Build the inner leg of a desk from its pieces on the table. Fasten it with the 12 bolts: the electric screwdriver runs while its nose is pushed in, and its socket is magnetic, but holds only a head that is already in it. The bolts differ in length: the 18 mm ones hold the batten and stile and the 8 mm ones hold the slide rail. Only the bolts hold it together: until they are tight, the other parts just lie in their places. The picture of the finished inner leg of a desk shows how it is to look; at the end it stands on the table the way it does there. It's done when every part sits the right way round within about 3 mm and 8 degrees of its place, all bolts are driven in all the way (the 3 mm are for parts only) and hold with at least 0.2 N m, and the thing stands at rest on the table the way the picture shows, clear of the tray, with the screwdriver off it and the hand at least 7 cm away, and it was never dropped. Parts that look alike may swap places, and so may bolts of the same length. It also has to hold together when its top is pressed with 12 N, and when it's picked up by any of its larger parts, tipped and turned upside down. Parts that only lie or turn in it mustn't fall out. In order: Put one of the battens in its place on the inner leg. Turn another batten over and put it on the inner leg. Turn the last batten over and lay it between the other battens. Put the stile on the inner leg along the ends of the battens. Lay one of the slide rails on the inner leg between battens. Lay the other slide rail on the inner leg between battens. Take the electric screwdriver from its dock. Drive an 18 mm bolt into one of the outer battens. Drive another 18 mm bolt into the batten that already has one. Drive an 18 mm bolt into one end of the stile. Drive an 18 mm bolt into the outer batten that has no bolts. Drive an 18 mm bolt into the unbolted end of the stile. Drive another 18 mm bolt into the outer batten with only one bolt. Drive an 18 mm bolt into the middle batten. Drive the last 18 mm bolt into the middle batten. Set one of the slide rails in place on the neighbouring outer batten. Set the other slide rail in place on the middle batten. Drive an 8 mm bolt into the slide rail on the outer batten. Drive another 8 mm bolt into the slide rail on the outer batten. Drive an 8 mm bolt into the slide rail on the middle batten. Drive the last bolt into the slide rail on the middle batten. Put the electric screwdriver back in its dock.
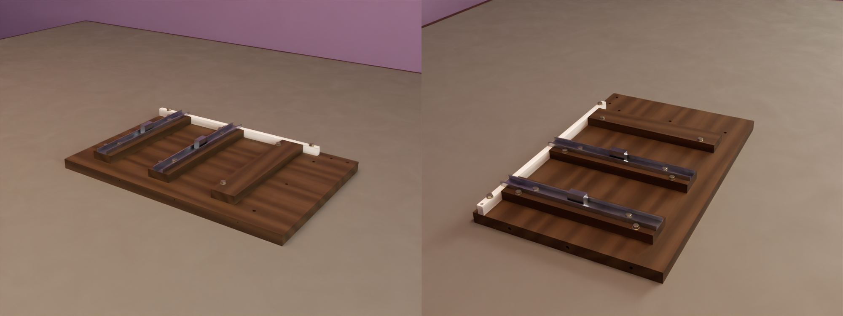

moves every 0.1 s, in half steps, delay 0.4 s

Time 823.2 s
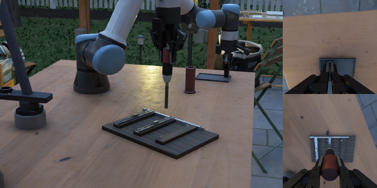C517 R524578594502600501572500431031 L600631739500600500469500405002

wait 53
R502498499 L500500500500500500490
R503496503 L500498500
R505494507 L500494500
R502494506 L497484499
L497474497
L498460494499504503500
L494456485496510506500
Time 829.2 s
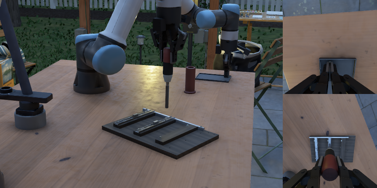C517 R525578595502600501572500431031 L600631739500600500469500405001

L482460464492518512500
L473472442486530517500
L466482425479540522500
L459490415473546524500
